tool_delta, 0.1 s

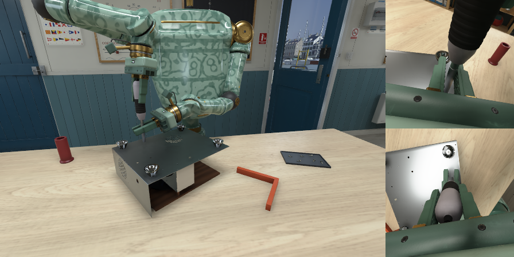R -172 109 565, -13 98 -13, -71 0 70, 31. L -186 213 555, -83 26 -50, -52 0 85, 14. Base. Camera 364, 0 35 94, 100 1 0

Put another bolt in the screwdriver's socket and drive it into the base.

R500500499500500500490 L500500500500500500499
